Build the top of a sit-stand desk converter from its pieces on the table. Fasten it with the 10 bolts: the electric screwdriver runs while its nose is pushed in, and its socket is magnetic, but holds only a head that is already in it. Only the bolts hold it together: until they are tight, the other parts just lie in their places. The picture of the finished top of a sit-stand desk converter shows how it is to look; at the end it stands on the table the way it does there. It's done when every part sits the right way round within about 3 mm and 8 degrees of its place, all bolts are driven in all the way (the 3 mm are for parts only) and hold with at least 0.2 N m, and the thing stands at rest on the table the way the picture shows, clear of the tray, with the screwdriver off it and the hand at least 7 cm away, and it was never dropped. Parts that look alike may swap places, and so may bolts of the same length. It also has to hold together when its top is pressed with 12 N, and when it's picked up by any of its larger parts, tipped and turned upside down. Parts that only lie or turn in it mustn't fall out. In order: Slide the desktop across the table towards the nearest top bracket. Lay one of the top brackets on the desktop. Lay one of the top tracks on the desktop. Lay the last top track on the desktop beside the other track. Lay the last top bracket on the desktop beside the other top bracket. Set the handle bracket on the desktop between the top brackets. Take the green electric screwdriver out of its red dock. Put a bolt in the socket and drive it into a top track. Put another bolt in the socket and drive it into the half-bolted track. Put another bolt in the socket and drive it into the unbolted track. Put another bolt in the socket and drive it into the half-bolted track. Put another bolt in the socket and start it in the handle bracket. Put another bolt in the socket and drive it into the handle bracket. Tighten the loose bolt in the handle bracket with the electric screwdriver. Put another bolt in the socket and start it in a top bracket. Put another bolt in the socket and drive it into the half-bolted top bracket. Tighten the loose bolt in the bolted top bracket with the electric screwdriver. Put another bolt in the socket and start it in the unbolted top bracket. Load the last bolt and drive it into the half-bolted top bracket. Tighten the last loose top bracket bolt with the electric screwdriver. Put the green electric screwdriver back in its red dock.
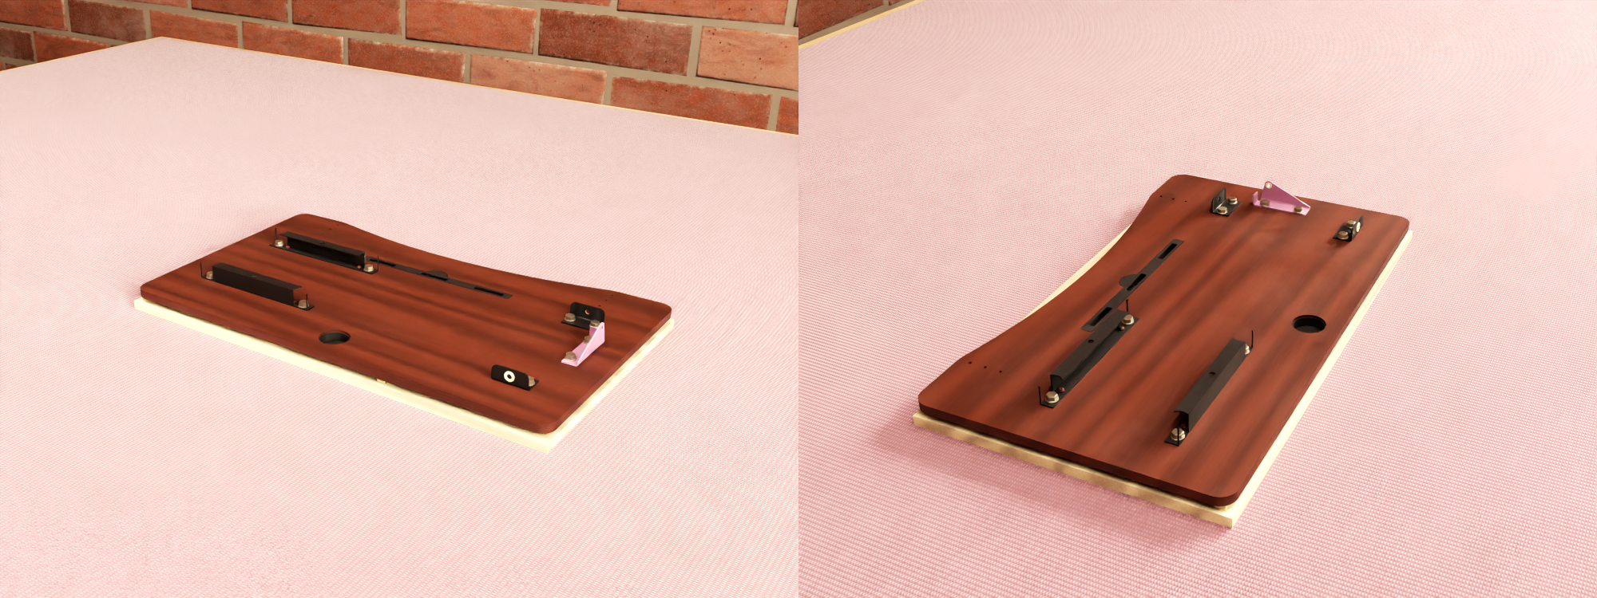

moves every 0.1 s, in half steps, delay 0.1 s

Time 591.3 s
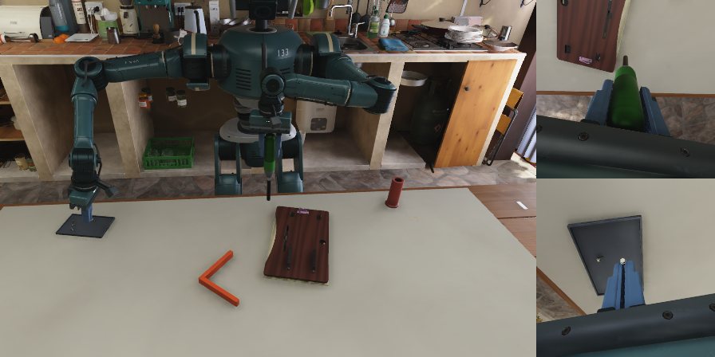C534 R367684466483599501500501400002e366591528 L501631477500600500401500512033e577589489

R612502495503498465500 L411470453
R615500492503498465500 L413472449
R616500490500498466500 L424482455
R614500493500498466500e510502473 L437500467
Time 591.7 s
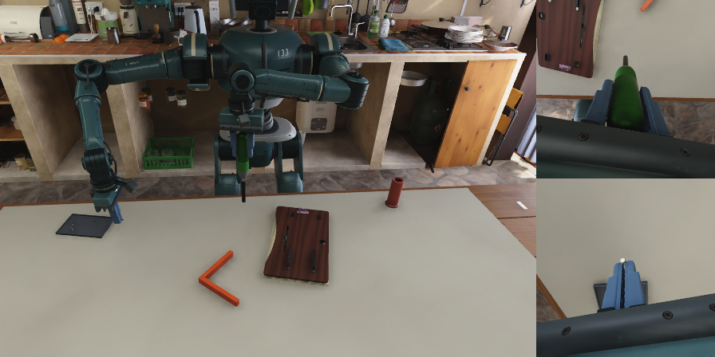C534 R392684464508600503503503400002e367592525 L483626467500600500401500512033e557585485

R612498495501498464500 L458516480
R608492494500498466500 L480522493
R610494498502498467500 L496520499500500500500
R612496499500498466500
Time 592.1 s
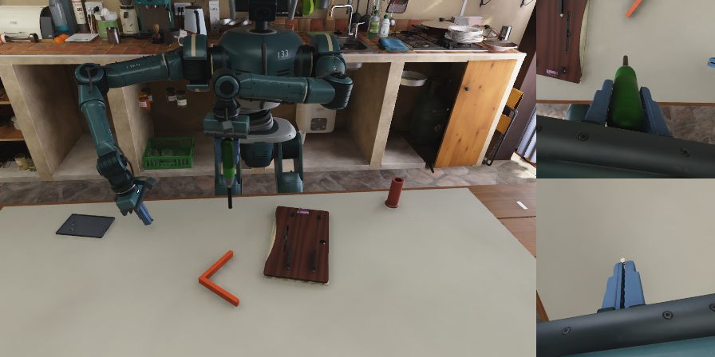C534 R415684463533594504505502400002e369593520 L475629464500600500401500512033e546585485

R612498499500498466500
R609496500500498466500
R609494500500498466500e522522466
R608496497500498466500
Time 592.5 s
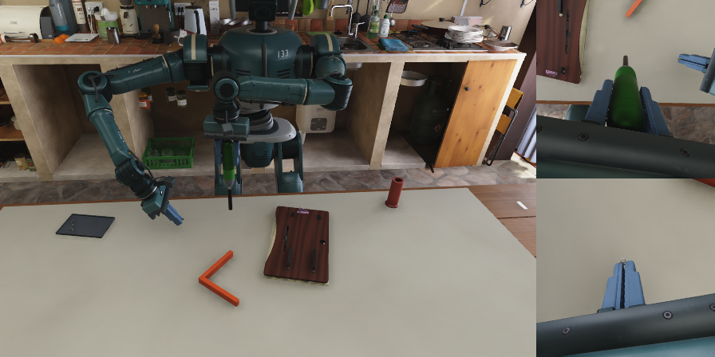C534 R439683463555583505507502400002e373597514 L475630464500600500401500512033e546586485

R606496493499498467500
R599496493499498470500
R588494497499498477500
R575496502499500487500
